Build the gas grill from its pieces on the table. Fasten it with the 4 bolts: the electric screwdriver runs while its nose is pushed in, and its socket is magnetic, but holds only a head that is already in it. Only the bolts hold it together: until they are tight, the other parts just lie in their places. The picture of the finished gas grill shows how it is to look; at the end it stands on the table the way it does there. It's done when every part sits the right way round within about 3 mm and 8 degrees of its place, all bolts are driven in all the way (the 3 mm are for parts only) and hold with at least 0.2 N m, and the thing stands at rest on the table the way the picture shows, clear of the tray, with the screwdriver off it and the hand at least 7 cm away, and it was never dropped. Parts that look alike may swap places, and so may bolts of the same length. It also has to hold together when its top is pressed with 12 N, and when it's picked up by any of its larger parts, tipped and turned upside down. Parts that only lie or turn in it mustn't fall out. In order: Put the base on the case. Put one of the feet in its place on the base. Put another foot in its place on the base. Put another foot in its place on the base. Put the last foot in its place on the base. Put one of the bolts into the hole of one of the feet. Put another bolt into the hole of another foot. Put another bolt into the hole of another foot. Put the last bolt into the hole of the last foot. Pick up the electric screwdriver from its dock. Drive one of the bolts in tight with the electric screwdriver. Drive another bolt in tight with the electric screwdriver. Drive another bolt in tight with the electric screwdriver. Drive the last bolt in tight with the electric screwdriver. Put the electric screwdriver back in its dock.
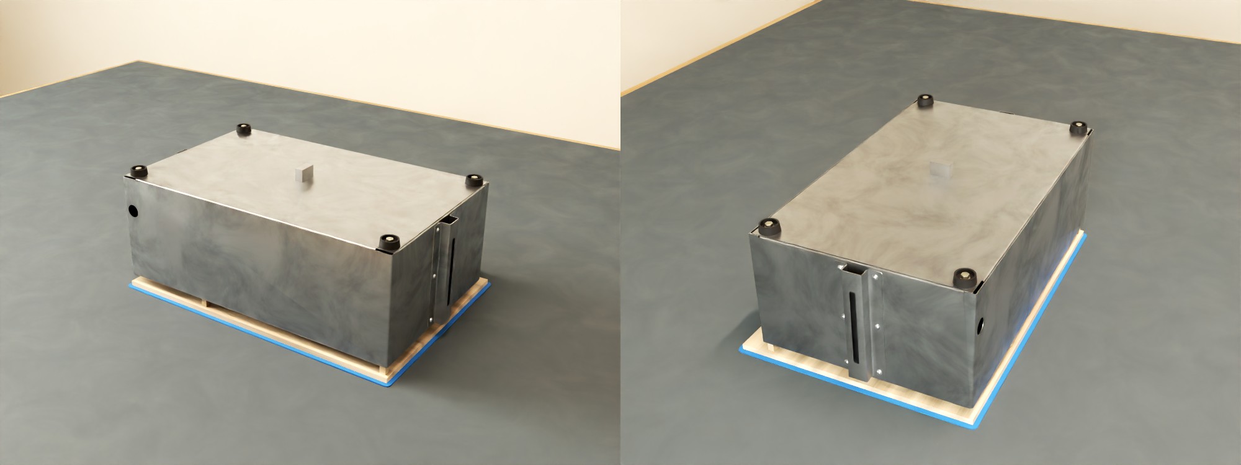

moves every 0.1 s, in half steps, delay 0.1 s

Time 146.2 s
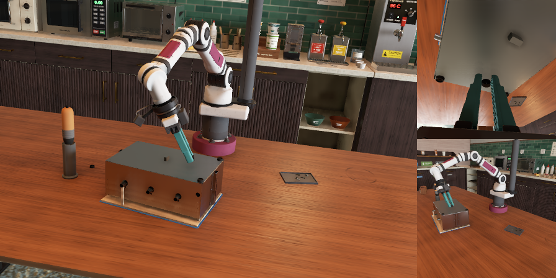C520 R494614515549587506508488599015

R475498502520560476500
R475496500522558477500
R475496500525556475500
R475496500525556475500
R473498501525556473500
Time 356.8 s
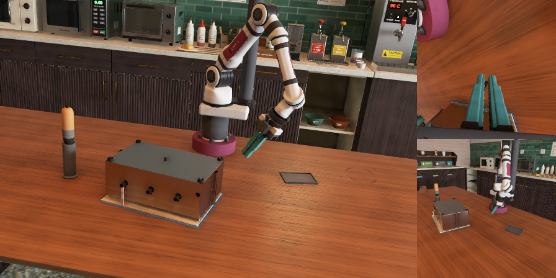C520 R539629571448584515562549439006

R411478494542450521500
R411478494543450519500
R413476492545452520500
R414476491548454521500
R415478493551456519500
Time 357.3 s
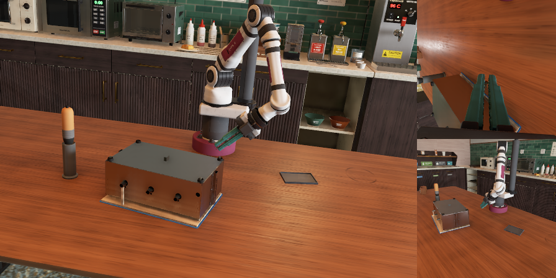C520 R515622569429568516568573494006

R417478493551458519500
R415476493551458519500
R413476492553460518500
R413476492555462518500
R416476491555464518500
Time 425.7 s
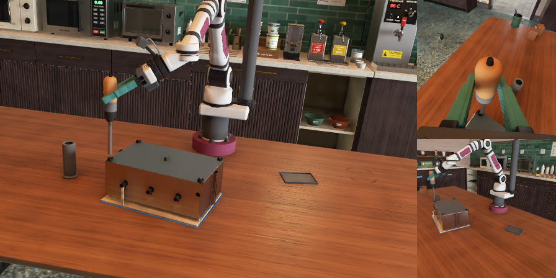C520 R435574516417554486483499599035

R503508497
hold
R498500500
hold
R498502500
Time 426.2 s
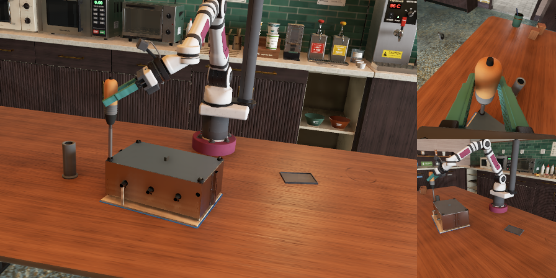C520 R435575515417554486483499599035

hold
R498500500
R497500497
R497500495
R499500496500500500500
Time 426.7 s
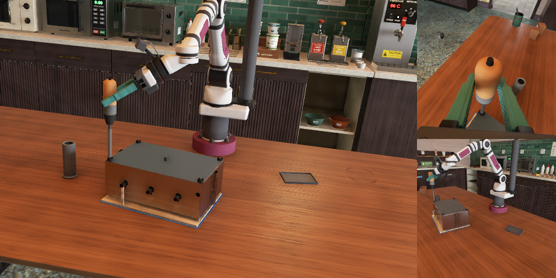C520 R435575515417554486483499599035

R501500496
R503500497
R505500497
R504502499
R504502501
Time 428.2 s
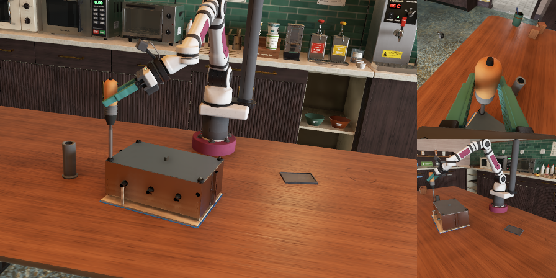C520 R435576515417554486483499599035

hold
R500500500
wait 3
R500502500
R500506500
R500510500
R500510500
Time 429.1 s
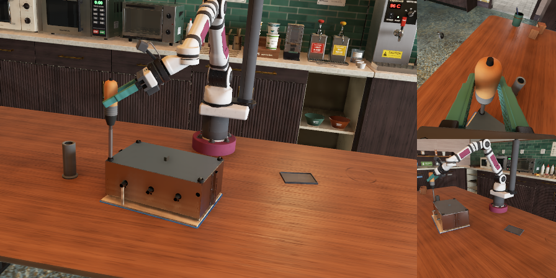C520 R435576515417554486483499599035

R500508500
R500508500
R500508500
R500510500
hold
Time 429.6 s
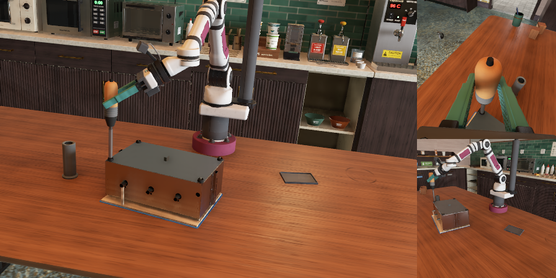C520 R435577515417554486483499599035

hold
hold
R500510500
hold
hold
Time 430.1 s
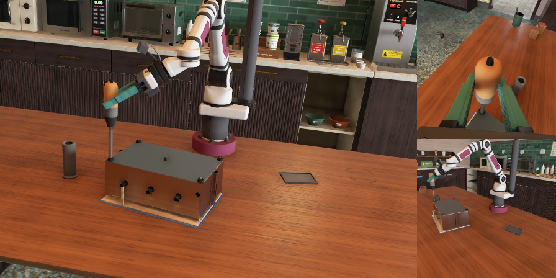C520 R436577515417554486483499599035

hold
R500510500
hold
hold
R498510500
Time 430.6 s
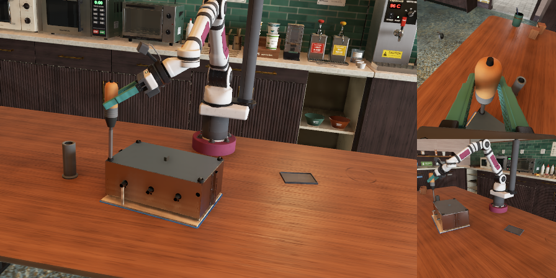C520 R436577515417554486483499599035

hold
hold
R500510500
hold
hold
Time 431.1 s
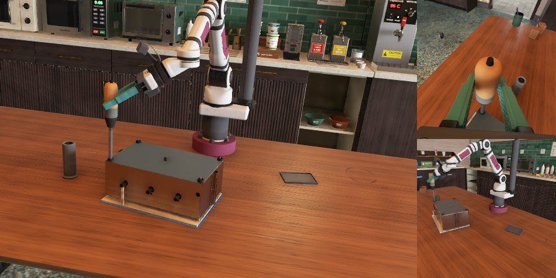C520 R436577515417554486483499599035

hold
hold
R500510500
hold
hold
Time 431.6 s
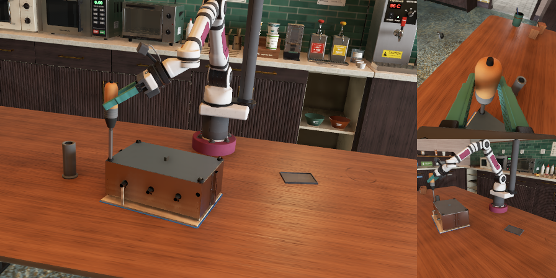C520 R436577515417554486483498599035

hold
R498510501
hold
R500510500
hold
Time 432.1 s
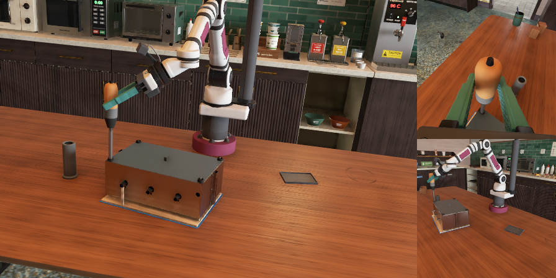C520 R435578515417554486483499598035

hold
hold
hold
hold
R500510500
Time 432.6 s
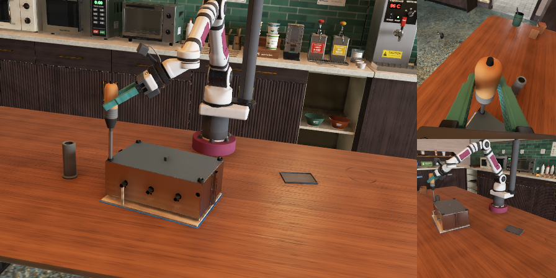C520 R436578515417554486483498598035

hold
R500510502
hold
hold
hold
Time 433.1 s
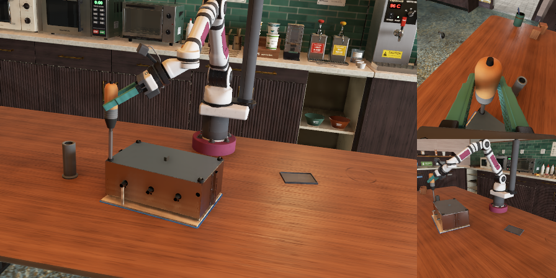C520 R436578515417554485482499598035

hold
hold
R500512500
hold
hold
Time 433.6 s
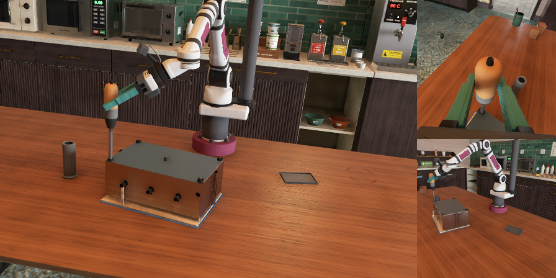C520 R436578515417553486483499599035

hold
hold
hold
hold
R498504500
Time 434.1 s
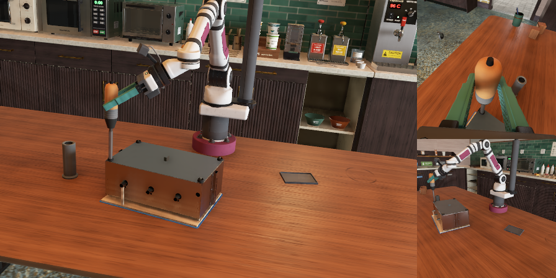C520 R436578515417553486483499599035

R498492500
R502474499
R507460496498498500500
R537460485498490500500
R574480469500480500500
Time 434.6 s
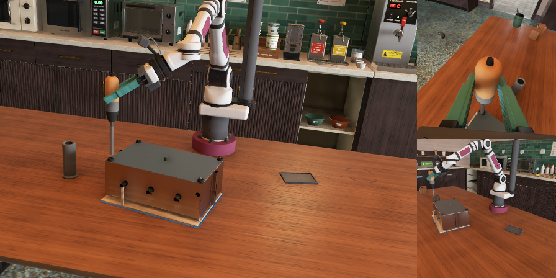C520 R437572514418554485482499598035

R597494459500474500500
R606500455500472500500
R608500455500472500500
R608500457500472498500
R608500457500472498500
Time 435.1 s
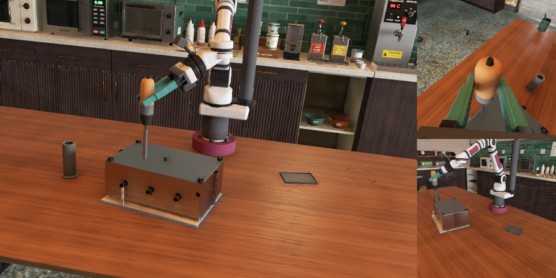C520 R464570503423554466459499591035

R610500458500472500500
R605502461500472500500
R600502465500474498500
R579508473500480498500
R551520480
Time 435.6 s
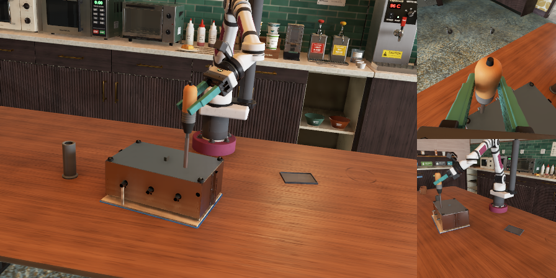C520 R491571493434555449439499579035

R526518488500496500500
hold
hold
R500500500
hold
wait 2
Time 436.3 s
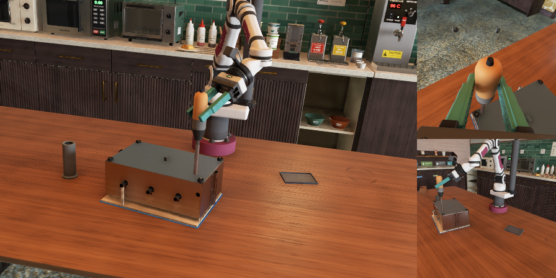C520 R496574490435555447436499577035

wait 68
R502498500
R510496494
R515496489
R516498487
R515498489
R510502494
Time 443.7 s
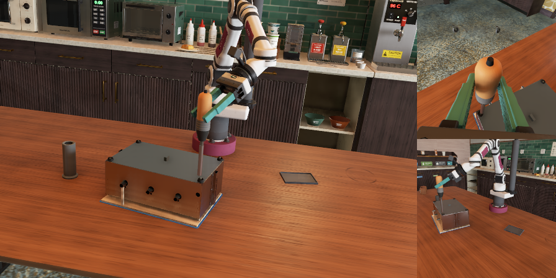C520 R499574488435555447437499577035

R504504499
R500504500
hold
R500500500
hold
R501500502
hold
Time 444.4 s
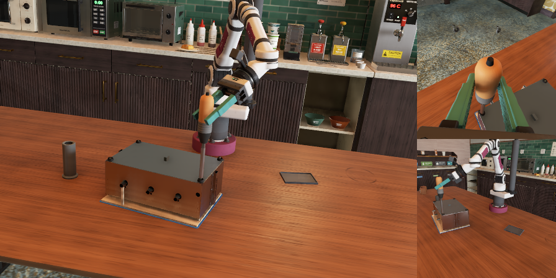C520 R500575488435555447436499577035

R501498504
R499498504
R498498501
R496500499
R496500499
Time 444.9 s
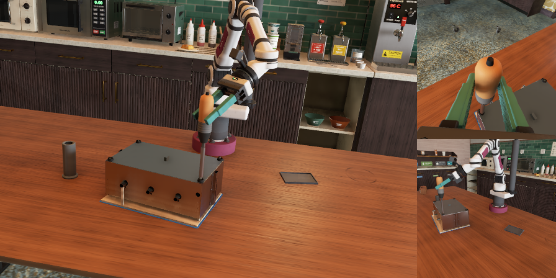C520 R500575489435555447436499577035

R497498497
R497498495
R499498496
R502498499
R504498499
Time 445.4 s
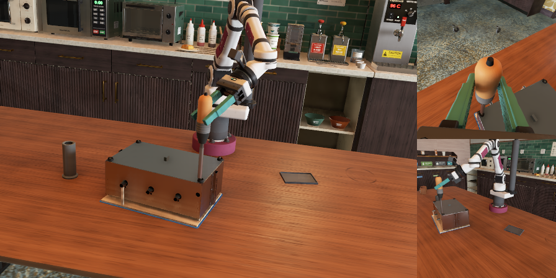C520 R499575488435555447436499577035

R506498501
hold
R504498501
R504498501
hold
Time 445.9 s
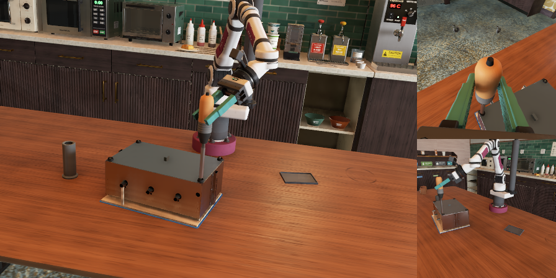C520 R500575488435555447436499577035

R502500500
R500500500
R498498500
hold
hold
hold
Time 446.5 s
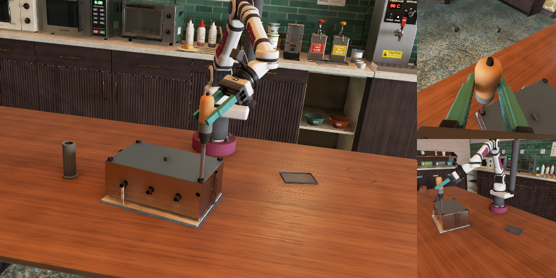C520 R500575488435555447436499577035

R500500500
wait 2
R502498500
R504498499
R505498497
R504498499
hold
R501498504
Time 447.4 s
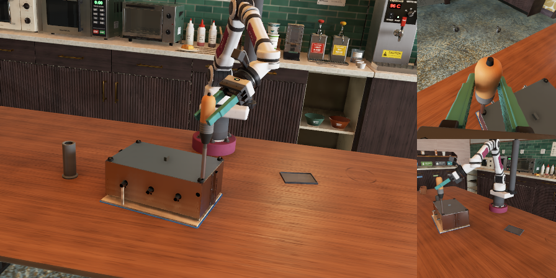C520 R501575487435555447436499577035

R499498506
R499498506
R497498505
R495498503
R494500500
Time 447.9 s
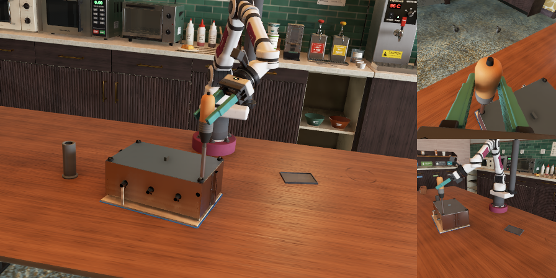C520 R500575489435555447436499577035

R494500499
R497500497
R497500495
R497498495
R499496496
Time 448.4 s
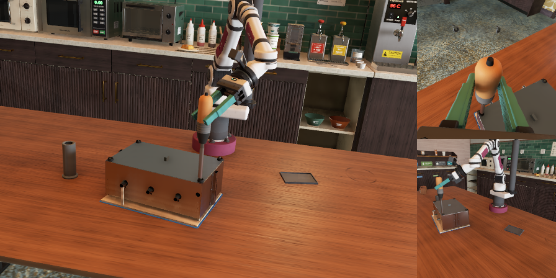C520 R499575488435555447436499577035

R501498496
R501498494
R503498495
R505498497
R506498500
